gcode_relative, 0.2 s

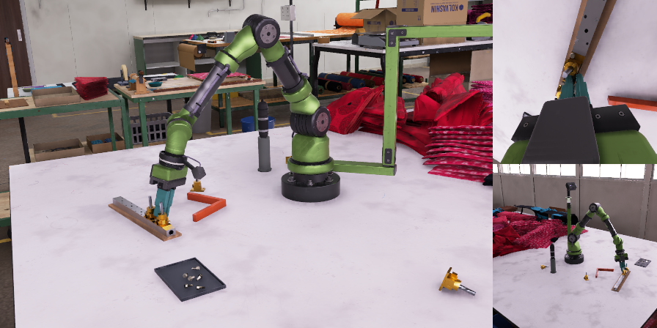R 350 -290 44, 18 -22 -96, -98 2 -19, 8. Camera 1451 399 540, -89 -36 -29, -37 93 -4

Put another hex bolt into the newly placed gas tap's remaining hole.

G91 G1 X0.0 Y0.0 Z0.0 A0.0 B0.0 C0.0 S23.2
